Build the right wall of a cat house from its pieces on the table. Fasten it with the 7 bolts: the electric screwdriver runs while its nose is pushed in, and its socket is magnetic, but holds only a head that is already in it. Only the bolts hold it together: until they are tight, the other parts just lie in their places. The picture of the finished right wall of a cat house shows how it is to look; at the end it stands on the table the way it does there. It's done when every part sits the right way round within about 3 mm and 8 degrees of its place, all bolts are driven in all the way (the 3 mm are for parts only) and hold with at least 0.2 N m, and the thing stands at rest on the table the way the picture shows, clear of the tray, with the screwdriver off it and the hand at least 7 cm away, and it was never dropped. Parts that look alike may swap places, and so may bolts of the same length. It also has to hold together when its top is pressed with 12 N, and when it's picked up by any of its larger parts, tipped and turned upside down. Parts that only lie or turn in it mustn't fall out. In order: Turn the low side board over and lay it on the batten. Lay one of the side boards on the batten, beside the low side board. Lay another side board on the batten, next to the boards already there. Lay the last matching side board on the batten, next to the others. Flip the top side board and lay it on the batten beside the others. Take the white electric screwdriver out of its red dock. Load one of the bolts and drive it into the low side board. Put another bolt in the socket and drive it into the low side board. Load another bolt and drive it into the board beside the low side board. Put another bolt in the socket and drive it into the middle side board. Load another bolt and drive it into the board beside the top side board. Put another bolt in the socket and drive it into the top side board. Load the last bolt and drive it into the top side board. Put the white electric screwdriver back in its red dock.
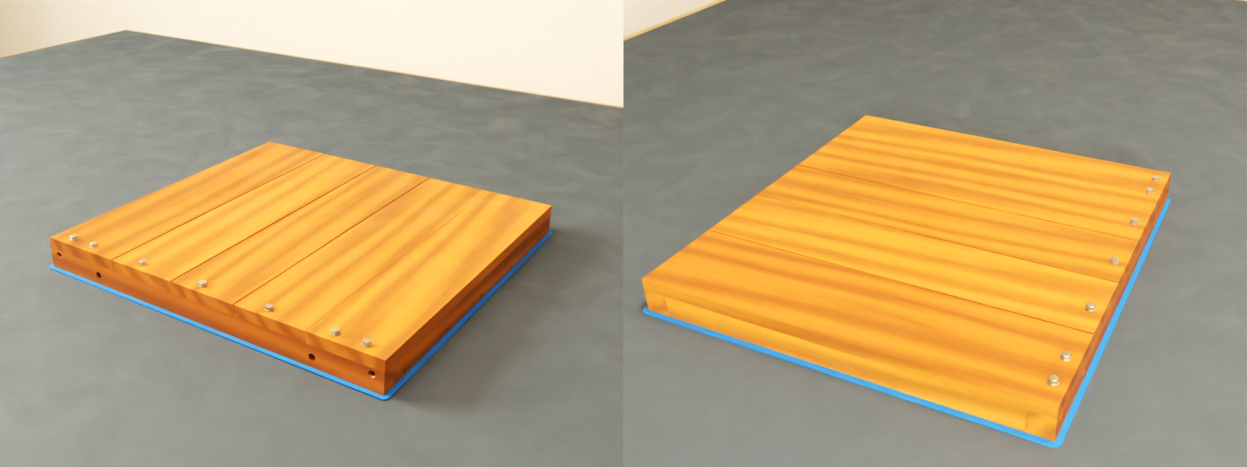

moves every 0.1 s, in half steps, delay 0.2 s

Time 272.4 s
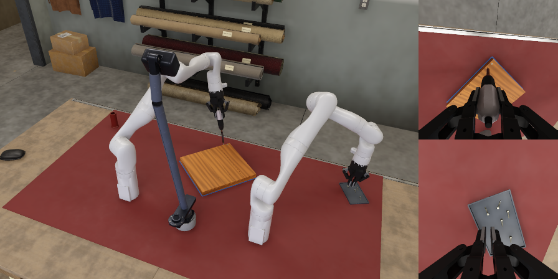C537 R686816576499600503596502471008e620696569 L521778670516596479593478470029e465685621

R515518494
R506514498
R500510500
hold
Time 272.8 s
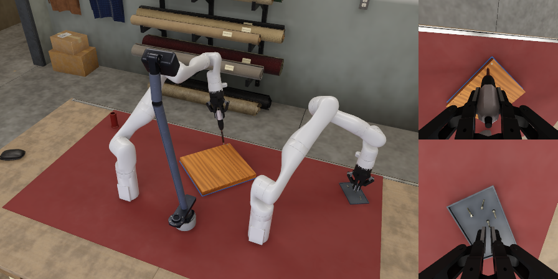C537 R690820575500600500594500467008e622699570 L521778670516596479593478470029e465685621

hold
hold
hold
hold
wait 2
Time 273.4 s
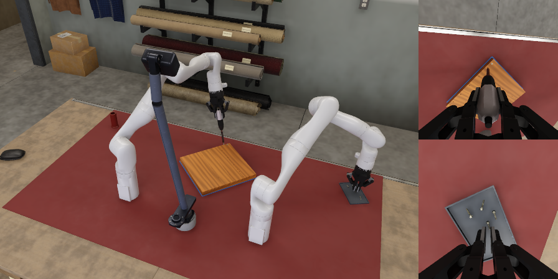C537 R689821575501600500595500467008e623700570 L521778670516596479593478470029e465685621

hold
hold
hold
hold
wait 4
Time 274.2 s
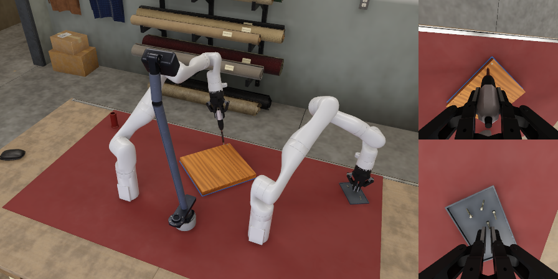C537 R690821575501600500595500467008e623700570 L521778670516596479593478470029e465685621

hold
hold
hold
hold
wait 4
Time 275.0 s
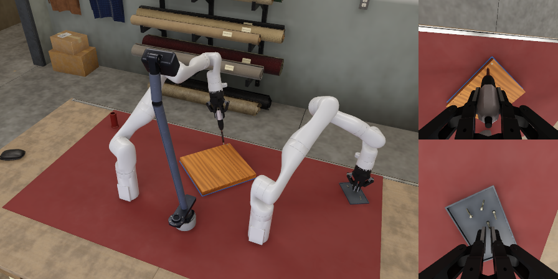C537 R689821575501600500595500467008e623700570 L521778670516596479593478470029e465685621

hold
hold
hold
hold
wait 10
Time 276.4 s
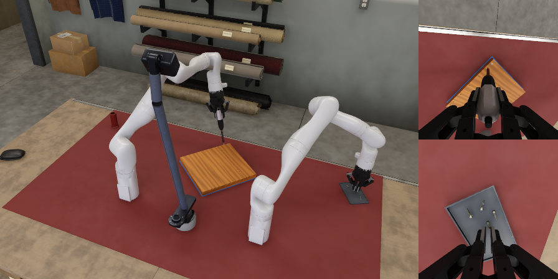C537 R689821575501600500595500467008e623700570 L521778670516596479593478470029e465685621

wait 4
L500500500
L500502500
L502504499e509502495
L502506499
L501504497
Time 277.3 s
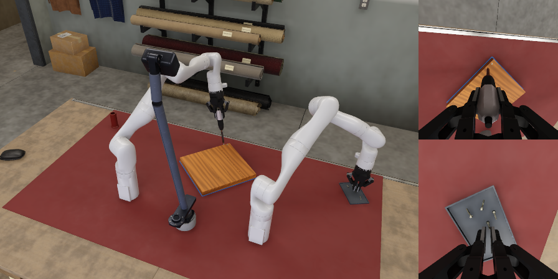C537 R689821575501600500595500467008e623700570 L521778670517596479593478470029e465685621

hold
L498500501
hold
L497500503
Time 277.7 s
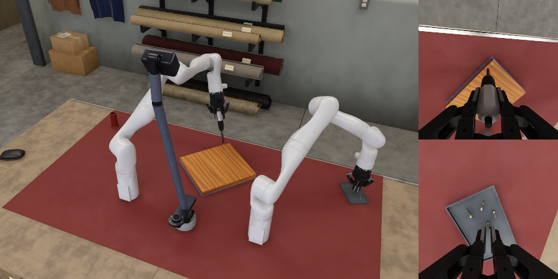C537 R689821575501600500595500467008e623700570 L521779670516596479593478470029e467686620

L497502503
L502500499503500503500
L507498491508500505500
L515494482514500510500
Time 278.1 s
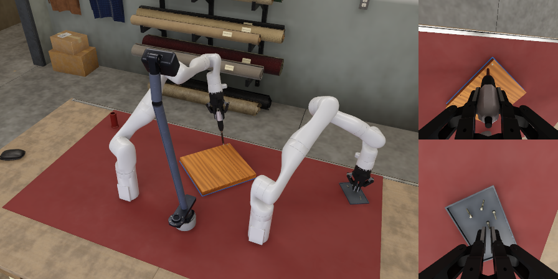C537 R690821575501600500595500467008e623700570 L520780670516596479593478470029e467686621

R500500500 L517494477517500513500
L520494473518500515500
L520496473519500516500
L519494476517500513500
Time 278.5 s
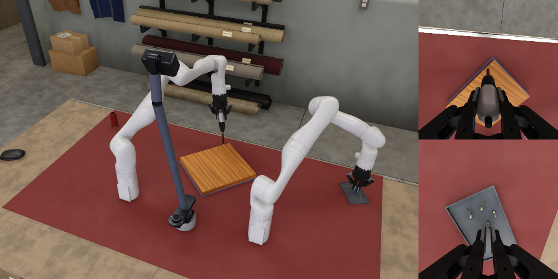C537 R689821575501600501595500467008e623700570 L523779666510599488594487468029e469684614

L516494479515500512500
L508496488
L506498493503500503500
hold
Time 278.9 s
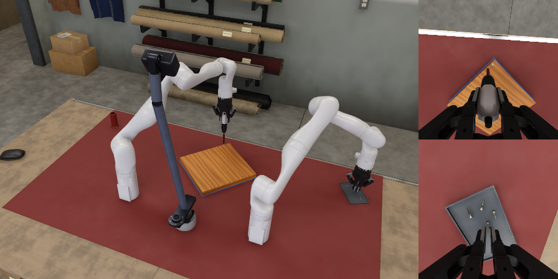C537 R690821575501600501595500467008e623700570 L527778661501600499595499468029e475683604

hold
hold
hold
hold
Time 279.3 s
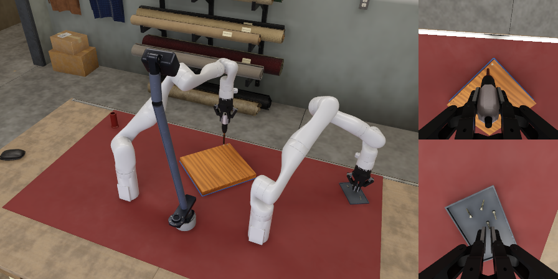C537 R690821575501600500595500467008e623700570 L527778661501600500595499468029e476683603

hold
hold
hold
hold
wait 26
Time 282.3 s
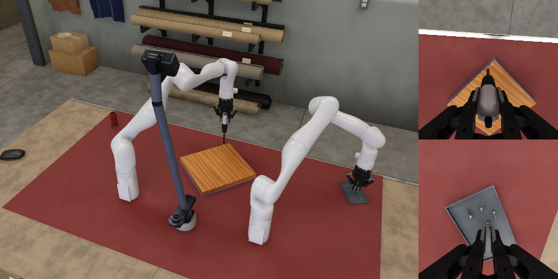C537 R690821575501600500595500467008e623700570 L527778661501600500595499468029e476683603

hold
hold
hold
hold
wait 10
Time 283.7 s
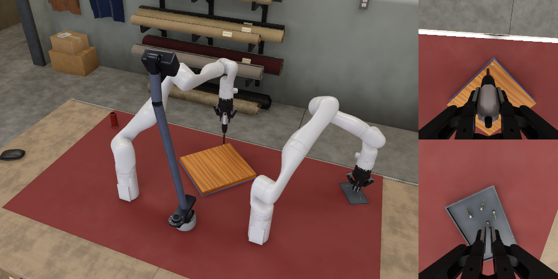C537 R690821575501600500595500467008e623700570 L527778661501600500595499468029e476683603

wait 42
R500500500500498500500 L500500500
R502502499500490500500 L500502500
R501504497500480500500 L500506500
R503506497500468500500 L500510500
R501508497500466500500 L500510500
R503510497500478500500 L500508500
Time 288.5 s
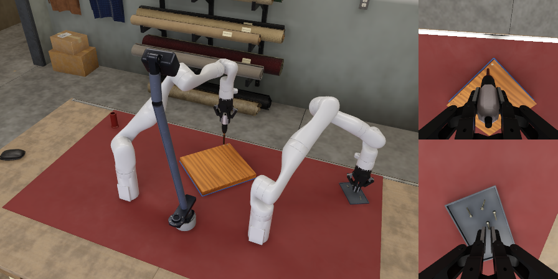C537 R690822574501600500597500474008e623700569 L527779661501600500595499468029e476684603

R501512497500490500500 L501508502
R500510500 L501512502
R500506500 L498514501
R500504500 L498514501
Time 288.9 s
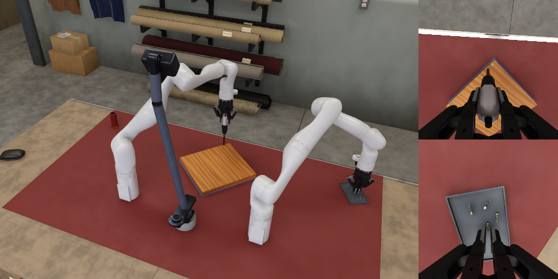C537 R690824574500600500600500492008e625700568 L528780661500600500595499468029e476684603

L500514500
L500514500
hold
R500502500500500500495
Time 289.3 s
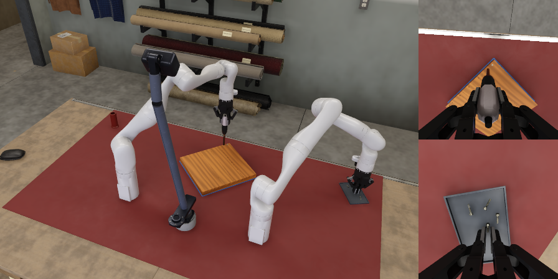C537 R690824574501600500600499491008e625700568 L528781661500600500595499468029e476684603

hold
hold
R500502500500500500495
hold
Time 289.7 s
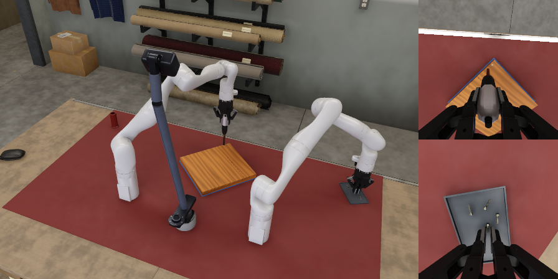C537 R690824574501600500600499491002e625700568 L528781661501600500595499468029e476684603

hold
hold
R500496500 L500512500
R500488500
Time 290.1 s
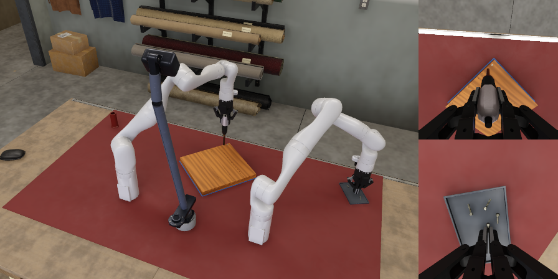C537 R690824574501600500600499491002e625700568 L528781661500600500595499468029e476684603

R500480500 L500512500
R500478500
R500488500
R500494500 L498512501
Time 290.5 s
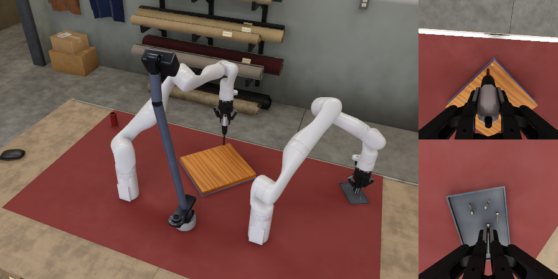C537 R690822574501600500600499491002e625699567 L528781661500600500595500468029e476684603

hold
hold
hold
L500512500
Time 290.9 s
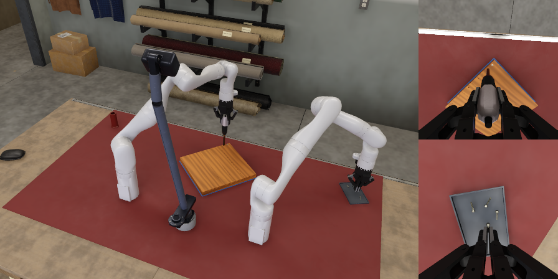C537 R690821574501600500600499491002e624698567 L528781661501600500595499468029e476684603

hold
hold
hold
L500512500
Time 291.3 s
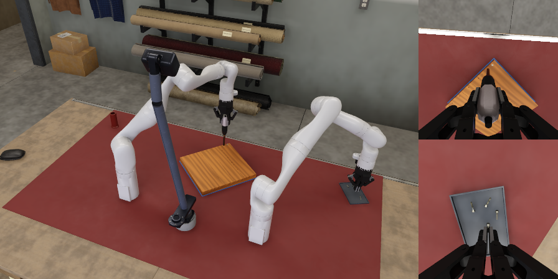C537 R690821574501600500600499491002e624698567 L528782661500600500595500468029e476684603

hold
hold
L498512501
hold
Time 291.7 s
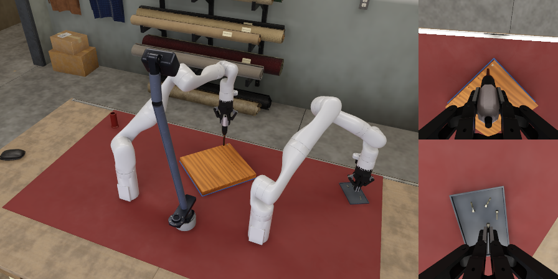C537 R690821574501600500600499491002e624698567 L528782661500600500595500468029e476685603

L500512500
hold
hold
hold
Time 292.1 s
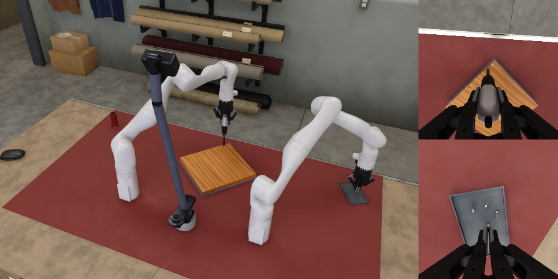C537 R690821574501600500600499491002e624698567 L528782661500600500595499468029e476684603

L498512501
hold
hold
hold
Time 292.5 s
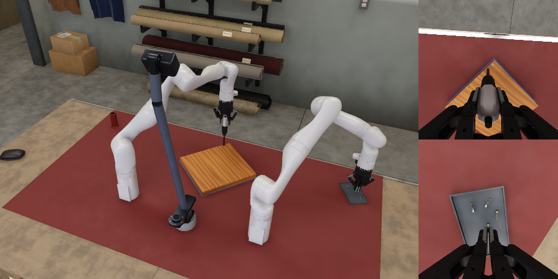C537 R690821574501600500600499491002e624698567 L528782661500600500595500468029e477685603

L500512500
hold
hold
hold
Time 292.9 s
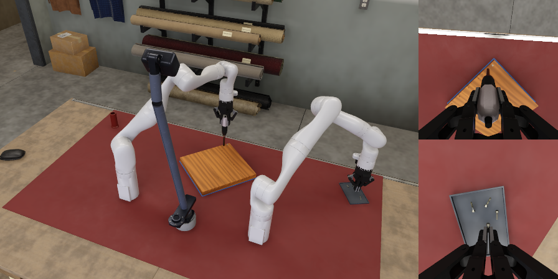C537 R690821574501600500600499491002e624698567 L528782661500600500595500468029e477685603

hold
hold
L500512500
hold
